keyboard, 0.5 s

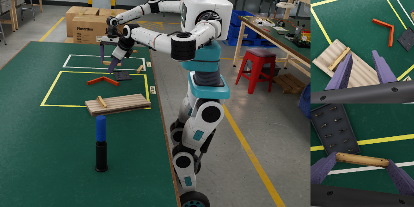R -231 663 1820, 1 100 -6, -98 2 20, 119. L -170 514 1350, -37 81 46, 32 -35 88, 48. Base. Camera 724, 3 46 89, 100 -7 0

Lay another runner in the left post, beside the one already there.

R> d11 r4 s35 k5 e20 l2 x10 L> d23 f46 w77 i11 q2 l17
